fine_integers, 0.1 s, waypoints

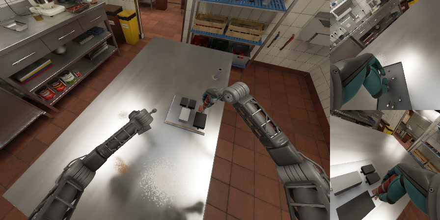R 621 -256 921, -5 1 -100, 98 20 -5, 27, tips 15 25 124, 24 66 125, 6 67 125, -10 43 56. L 562 181 793, 1 1 -100, -62 -79 -2, 2, tips 17 -35 106, 18 -59 108, 6 -43 74, -10 -40 66. Base. Head 0 58. Camera 228 0 1476, 52 0 -85, 0 -100 0
62073,-25622,92084,-19552,-23950,350,2693,1463,2471,12417,2357,6607,12515,592,6721,12518,-1020,4283,5563,56177,18145,79323,-29550,10195,-152,170,1726,-3473,10631,1812,-5950,10795,648,-4337,7431,-972,-4031,6593,0,0,0,13,10191

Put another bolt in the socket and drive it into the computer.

62111,-25642,92218,-19515,-23934,307,1278,1859,5573,11317,2155,5061,11994,565,5347,11993,-1015,4263,5572,56194,18102,79368,-29540,10285,-148,142,1708,-3507,10660,1779,-5956,10797,639,-4343,7367,-970,-4032,6586,0,1,0,-1,10299
